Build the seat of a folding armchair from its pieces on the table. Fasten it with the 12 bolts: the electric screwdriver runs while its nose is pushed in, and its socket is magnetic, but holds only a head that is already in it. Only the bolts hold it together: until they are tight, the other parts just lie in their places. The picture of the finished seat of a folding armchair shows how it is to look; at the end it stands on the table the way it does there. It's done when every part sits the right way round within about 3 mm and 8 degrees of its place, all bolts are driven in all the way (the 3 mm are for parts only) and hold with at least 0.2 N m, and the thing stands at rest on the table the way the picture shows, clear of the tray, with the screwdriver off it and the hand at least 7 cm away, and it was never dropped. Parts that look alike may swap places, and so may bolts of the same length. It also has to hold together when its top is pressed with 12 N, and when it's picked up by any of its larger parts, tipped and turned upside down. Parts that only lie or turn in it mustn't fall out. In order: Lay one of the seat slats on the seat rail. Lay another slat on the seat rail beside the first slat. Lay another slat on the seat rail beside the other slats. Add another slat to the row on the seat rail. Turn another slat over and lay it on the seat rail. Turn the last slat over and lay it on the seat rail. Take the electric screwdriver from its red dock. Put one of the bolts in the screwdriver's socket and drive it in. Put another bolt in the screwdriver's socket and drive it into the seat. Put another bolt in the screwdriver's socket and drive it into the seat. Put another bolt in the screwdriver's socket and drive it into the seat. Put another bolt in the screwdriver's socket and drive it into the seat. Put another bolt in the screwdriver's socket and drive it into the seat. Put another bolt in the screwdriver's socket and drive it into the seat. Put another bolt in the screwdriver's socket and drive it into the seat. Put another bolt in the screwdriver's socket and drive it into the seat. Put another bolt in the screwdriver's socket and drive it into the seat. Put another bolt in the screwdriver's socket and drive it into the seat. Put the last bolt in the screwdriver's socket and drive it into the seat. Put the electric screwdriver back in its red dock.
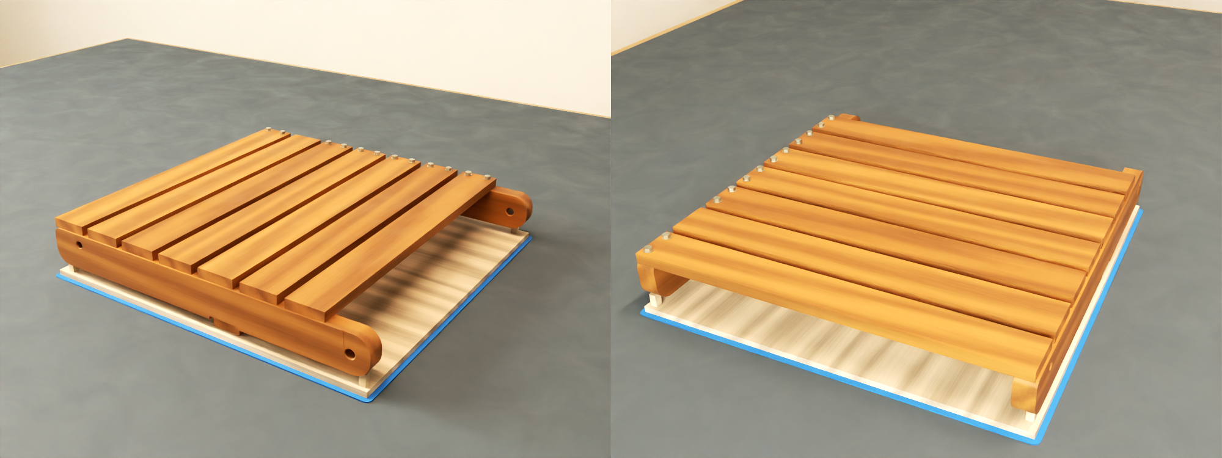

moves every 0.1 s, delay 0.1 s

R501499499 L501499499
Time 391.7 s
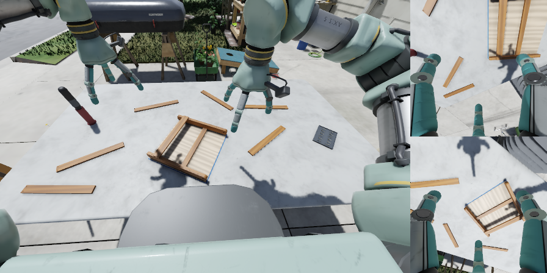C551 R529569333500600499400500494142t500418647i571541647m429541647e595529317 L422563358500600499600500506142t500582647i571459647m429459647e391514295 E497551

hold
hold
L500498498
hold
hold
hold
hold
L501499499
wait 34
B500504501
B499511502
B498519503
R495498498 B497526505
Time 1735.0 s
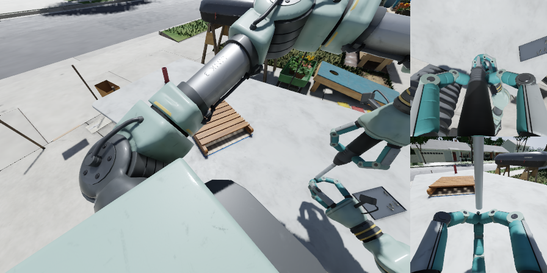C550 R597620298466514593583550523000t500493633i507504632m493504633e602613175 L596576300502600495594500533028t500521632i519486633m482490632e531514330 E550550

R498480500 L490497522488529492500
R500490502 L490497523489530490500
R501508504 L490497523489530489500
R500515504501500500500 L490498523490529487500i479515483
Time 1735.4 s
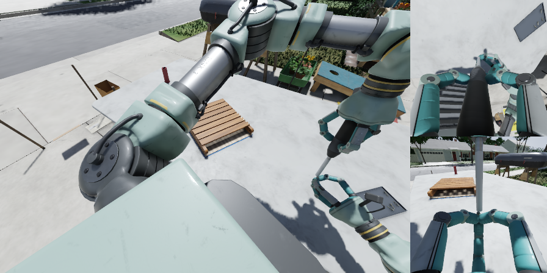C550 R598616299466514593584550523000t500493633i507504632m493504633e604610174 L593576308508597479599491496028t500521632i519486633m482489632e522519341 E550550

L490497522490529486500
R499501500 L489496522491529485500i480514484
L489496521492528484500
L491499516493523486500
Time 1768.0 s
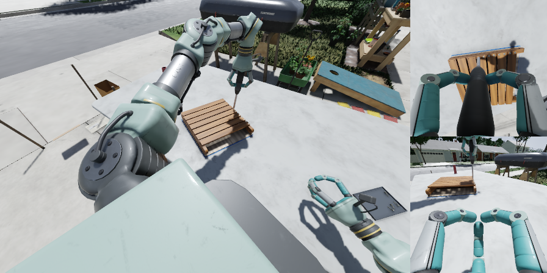C550 R598620299466514593584550523009t500487633i511506633m489506633e602613175 L542593413501600501577500437027t500521632i519487633m483489632e493531360 E550550

L499500497t501486490
L499500498t501485490
L499501498t501485490i481515484
L500501497t501485490
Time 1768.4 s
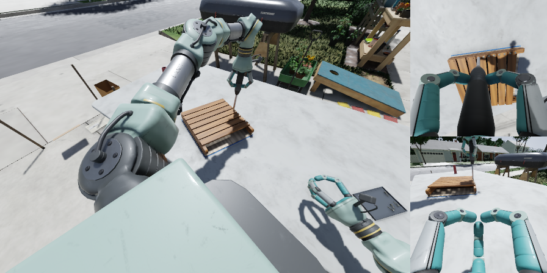C550 R598620299466514593584550523009t500487633i511506633m489506633e602613175 L542594413501600501577500437027t500521632i519487633m482490632e493532360 E550550

L499501497t501486490i481514485
L499497498t501485490
Lt501485490
Lt501485490i481515484
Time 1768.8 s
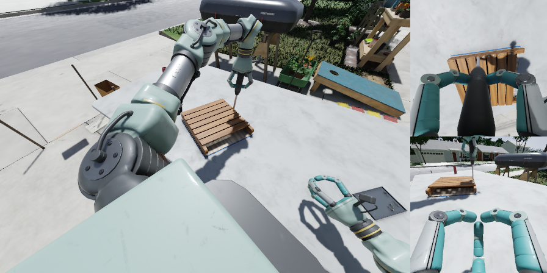C550 R598620299466514593584550523009t500487633i511506633m489506633e602613176 L542594413501600501577500437027t500521632i519487633m482489632e493532361 E550550

Lt501485490
Lt501485490
Lt501485490
Lt501485490i481514485
Lt501485490
Lt501485490
Lt501485490i481515484
Lt501485490
Lt501485490
Lt501485490i481514485
Lt501485490
Lt501485490
Lt501486490
L499498497t501486490
Lt501485490i481515484
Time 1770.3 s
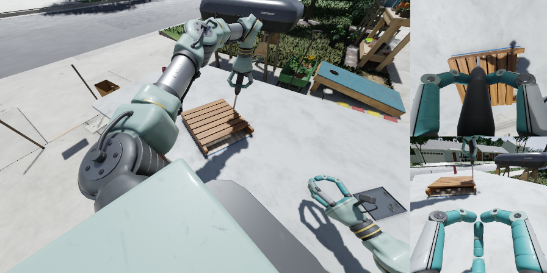C550 R598620299466514593584550523009t500487633i511506633m489506633e602613175 L542594413501600501577500437027t500521632i519487633m482490632e493532360 E550550

Lt501485490i480515484
Lt501485490
Lt501485490i481514485
Lt501485490
Lt501485490
Lt501485490
Lt501485490
Lt501485490
Lt501485490
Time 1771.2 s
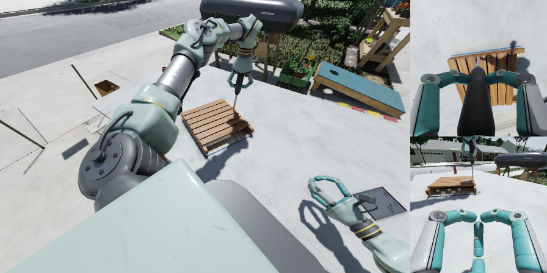C550 R598620299466514593584550523009t500487633i511506633m489506633e602613175 L542594413501600501577500437027t500521632i519487633m482490632e493532361 E550550

Lt501485490
Lt501485490
L499499498500500500500t500490494i487510491m510506494
Lt500498499i496503499m503502499
L499498497t500501500i501500500m499500500
L498498497t500501500i501499500m499499500
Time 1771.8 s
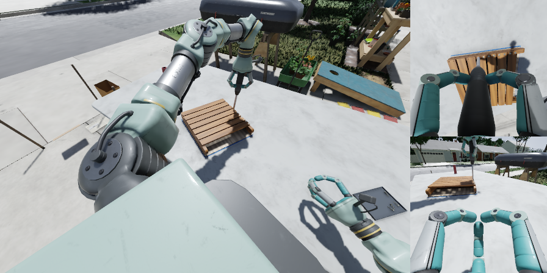C550 R598620299466514593584550523009t500487633i511506633m489506633e602613176 L542594413501600501577500437028t500521633i519487633m482490632e493532361 E550550

L497497498
L497497498499500501500
L498497498498500501500
L500498497498500501500t500500499i499501499
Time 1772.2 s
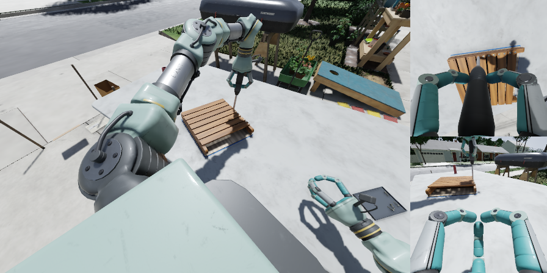C550 R598620299466514593584550523009t500487633i511506633m489506633e602613175 L541593413500600500577500437032t500523633i521485633m481489633e493532361 E550550

L500498497498500501500
L500497497498500501500
L499497498498500501500
Lt500499499
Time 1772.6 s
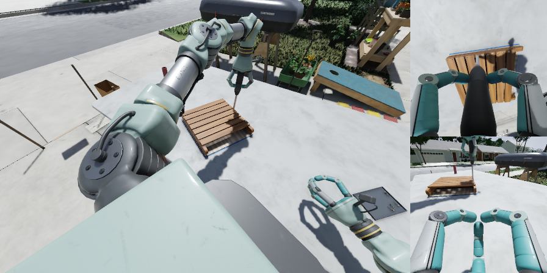C550 R598620299466514593584550523009t500487633i511506633m489506633e602613175 L541593413499600497577499437032t500523632i521485633m481489633e497533360 E550550

Li499501499
Lm501500499
hold
L498498497t500499500
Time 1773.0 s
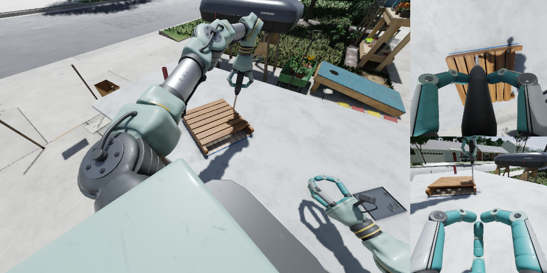C550 R598620299466514593584550523009t500487633i511506633m489506633e602613175 L542593413498600496577499437032t500523632i521485633m481489633e499534359 E550550

Li499502500m501501499
hold
hold
Lt500498499i498501499
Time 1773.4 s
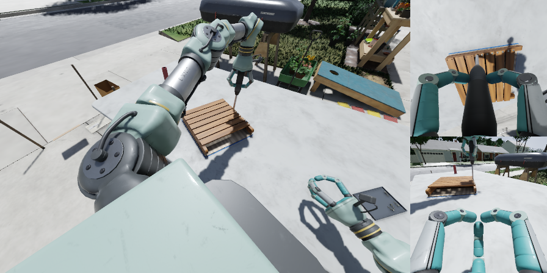C550 R598620299466514593584550523009t500487633i511506633m489506633e602613175 L542593413498600496577499437031t500523632i521486633m481489632e499534359 E550550

hold
hold
hold
hold
Lm502501500
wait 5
Li498501498
Lm501501499
hold
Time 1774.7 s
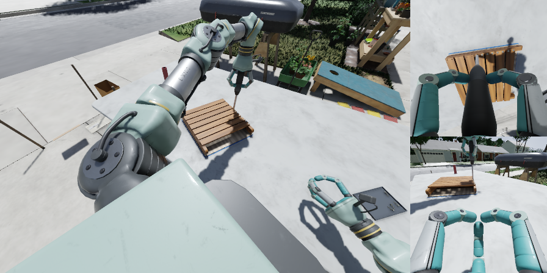C550 R598620299466514593584550523009t500487633i511506633m489506633e602613175 L541593413498600496577499437031t500523632i520486633m481489633e499534359 E550550

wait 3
Lm501500499
Li498502499
hold
hold
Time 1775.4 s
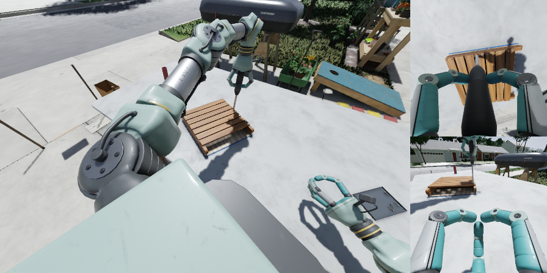C550 R598620299466514593584550523009t500487633i511506633m489506633e602613175 L542593413498600496577499437031t500523632i520486633m481489632e499534359 E550550

hold
hold
L498500497
L498503497
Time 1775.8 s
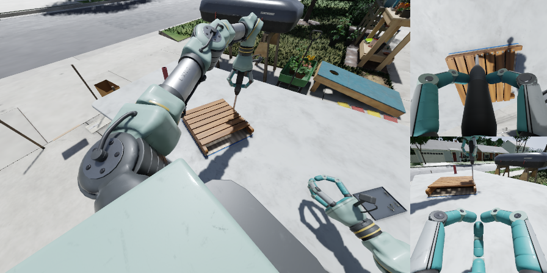C550 R598620299466514593584550523009t500487633i511506633m489506633e602613175 L542593413498600496577499437031t500523632i520486633m481489632e499534359 E550550

L499505497
L499507498m501501500
L499509498t500499500i498501500
L498510498
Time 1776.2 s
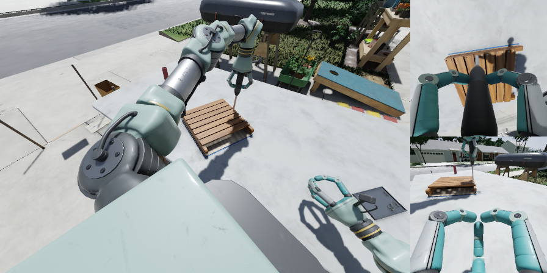C550 R598620299466514593584550523009t500487633i511506633m489506633e602613176 L542595413499600497577499437030t500522632i520486632m481489632e499534360 E550550

L498510498t500499501
L498510498
L498512498i499502501
L498515498m501501501
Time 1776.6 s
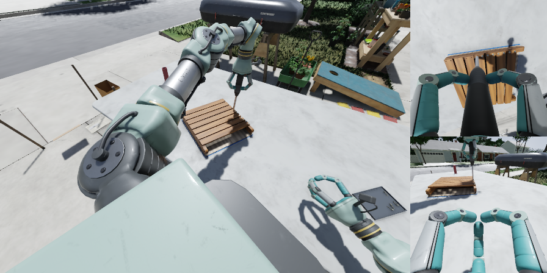C550 R598620300466513593584550523009t500487633i511506633m489506633e602613176 L542596413499600497577499437030t500523632i520486632m481489632e498536360 E550550

L498517498
L498519499
L498520499t500494497i492508495m509505495
L497521500t500488493i483512488m517510488
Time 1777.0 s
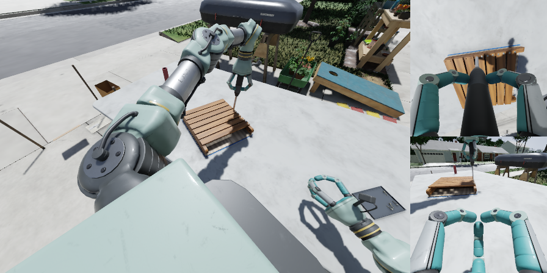C550 R598620300466513593584550523009t500487633i511506633m489506633e602613177 L542597414499600498578499437030t500522632i520486633m480489633e499536361 E550550

L497521500t500483489i478516481m523513481
L497522500
Lm522512482
hold
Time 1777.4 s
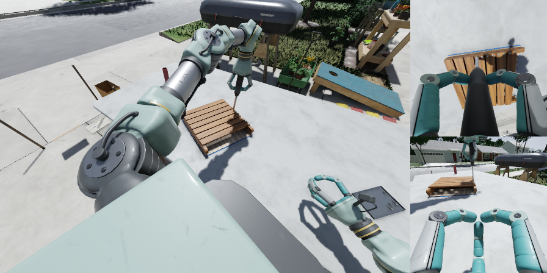C550 R598620300466513593584550523009t500487633i511506633m489506633e603614178 L543597414499600498578499437028t500521632i519486632m481489632e499537361 E550550

L497523500
hold
hold
hold
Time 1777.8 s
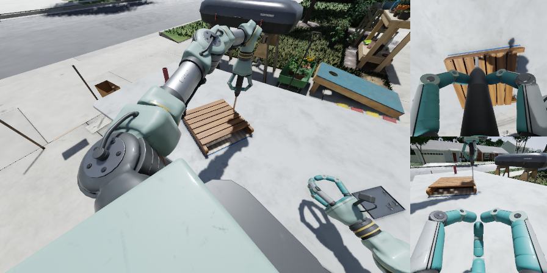C550 R599620301466513593584550523009t500487633i511506633m489506633e603614178 L543597414499600498578499437028t500521632i519486632m481489632e499537362 E550550

hold
hold
hold
hold
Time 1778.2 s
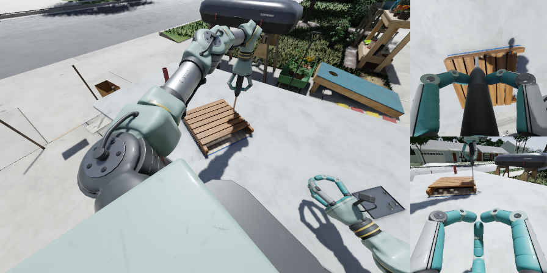C550 R599620301466513593584550523009t500487633i511506633m489506633e603613178 L543597414499600498578499437028t500521632i519486632m481489632e499537361 E550550

hold
hold
hold
L497523500
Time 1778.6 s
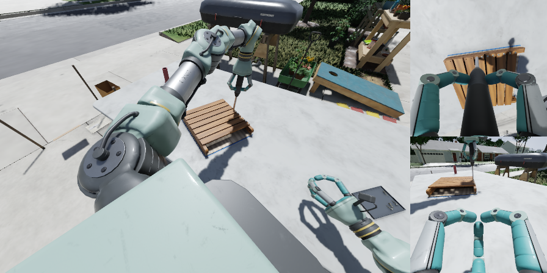C550 R599620300466513593584550523009t500487633i511506633m489506633e603613178 L543597414499600498578499437028t500521632i519486632m481489632e499537361 E550550

hold
hold
L497522500
hold
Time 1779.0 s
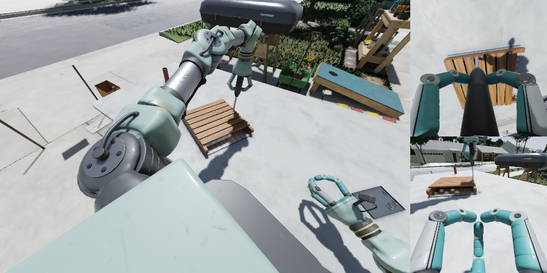C550 R599620301466513593584550523009t500487633i511506633m489506633e603613178 L543597414499600498578499437028t500521632i519486632m481489632e500537362 E550550

hold
hold
L497522500
hold
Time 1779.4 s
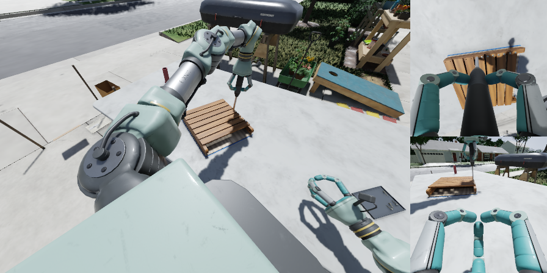C550 R599620300466513593584550523009t500487633i511506633m489506633e603613178 L543598414499600498578499437028t500521632i519486632m481489632e500537361 E550550

hold
L497522500
hold
hold
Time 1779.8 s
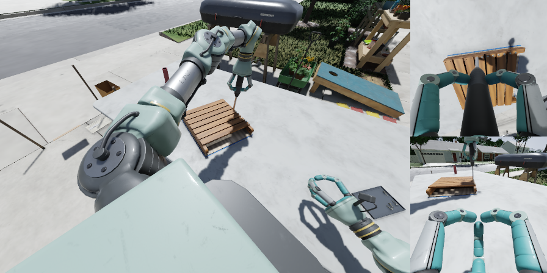C550 R599620300466513593584550523009t500487633i511506633m489506633e603613178 L543598414499600498578499437028t500521632i519486632m481489632e500537361 E550550

L497522500
hold
hold
L497522499
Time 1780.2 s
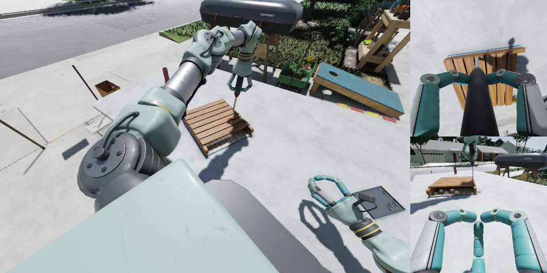C550 R599620300466513593584550523009t500487633i511506633m489506633e603613178 L543598414499600498578499437028t500521632i519486632m481489632e500537361 E550550

hold
L497522500
hold
L497522500
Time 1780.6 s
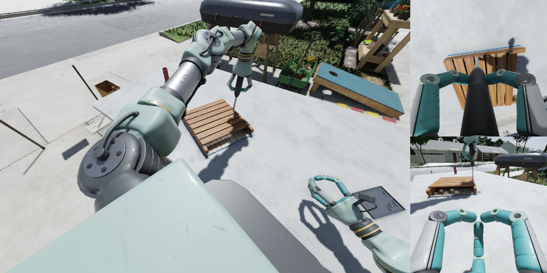C550 R599620300466513593584550523009t500487633i511506633m489506633e603613178 L543598414499600498578499437028t500521632i519486632m481489632e499537362 E550550

hold
hold
L497523499
hold
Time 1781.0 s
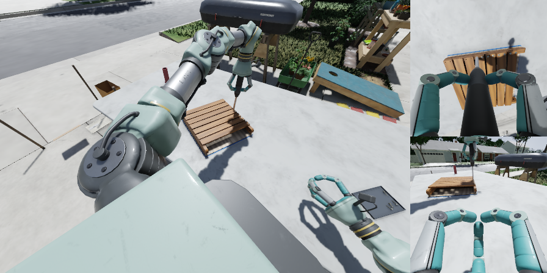C550 R599620300466513593584550523009t500487633i511506633m489506633e603613178 L543598414499600498578499437028t500521632i519486632m481490632e500537362 E550550

hold
hold
hold
Le499517503
hold
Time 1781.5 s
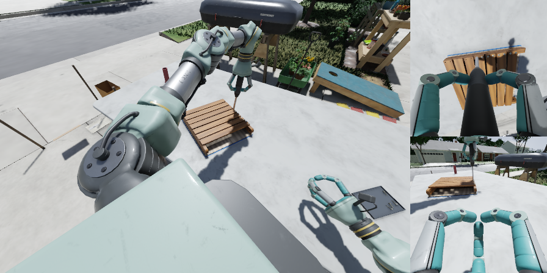C550 R599620301466513593584550523009t500487633i511506633m489506633e603613178 L543598414499600498578499437028t500521632i519486632m481490632e499537362 E550550

hold
hold
hold
hold
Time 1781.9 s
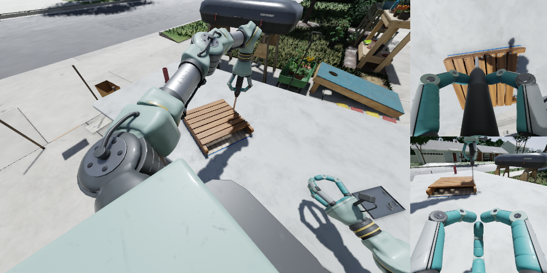C550 R599620301466513593584550523009t500487633i511506633m489506633e603613178 L543598414499600498578499437028t500521632i519486632m481490632e499538362 E550550

hold
hold
hold
hold
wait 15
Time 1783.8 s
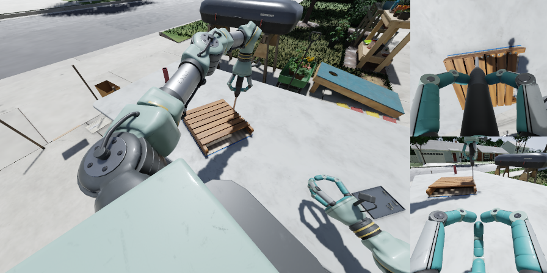C550 R599620301466513593584550523009t500487633i511506633m489506633e603613178 L543598414499600498578499437028t500521632i519486632m481490632e499538362 E550550

hold
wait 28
L497522500t500485490i479515483m521511484
L497515500t500489493i484512488m516509489
L498506500t500492496i489509493m511506493
